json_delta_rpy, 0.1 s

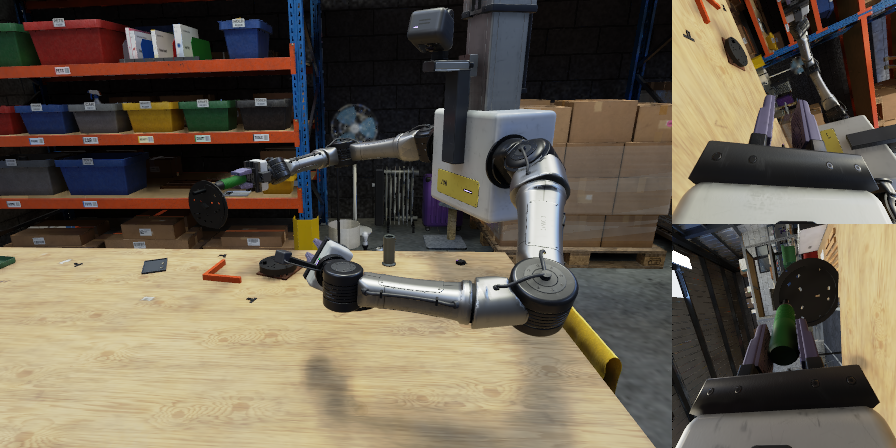R 666 -276 325, 78 63 1, 1 0 -100, 30. L 538 189 246, 0 -100 0, -54 0 84, 24. Base. Camera 737 1019 583, -26 -91 -31, -96 29 -3

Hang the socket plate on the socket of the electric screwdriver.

{"right": {"position": {"x": -5.6, "y": 19.0, "z": -2.1}, "rotation": {"roll": 0.2, "pitch": 0.5, "yaw": 2.7}, "grip": 0.00}}
